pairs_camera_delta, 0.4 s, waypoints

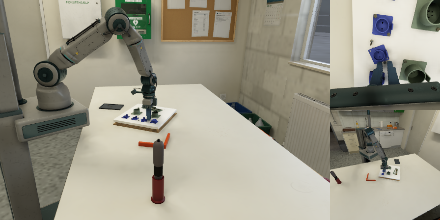R -91 43 1398, -2 94 35, 15 -34 93, 10. Base. Camera 569, 2 -94 -34

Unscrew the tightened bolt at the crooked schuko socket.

position x=+0 y=-1 z=+4 rotation rx=+0.3 ry=-31.6 rz=-11.4 grip=-4 | base forward=+0 left=+0 turn_left=+0.0
